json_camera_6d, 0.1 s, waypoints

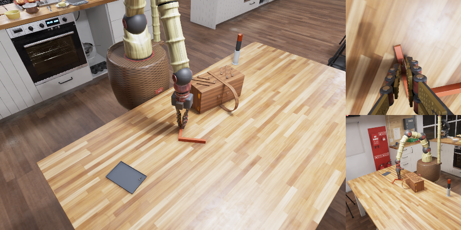R 46 40 1128, 2 74 67, 94 21 -26, 10. Base. Camera 1587, -2 -74 -67
{"arm": {"position": [0.046, 0.040, 1.128], "rotation": [0.335, -0.639, 0.692, 0.942, 0.212, -0.260], "gripper": 0.010}, "base": [0.000, 0.000, 0.000]}

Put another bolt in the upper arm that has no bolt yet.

{"arm": {"position": [0.047, 0.040, 1.127], "rotation": [0.274, -0.673, 0.687, 0.961, 0.172, -0.215], "gripper": 0.010}, "base": [0.000, -0.001, 0.000]}
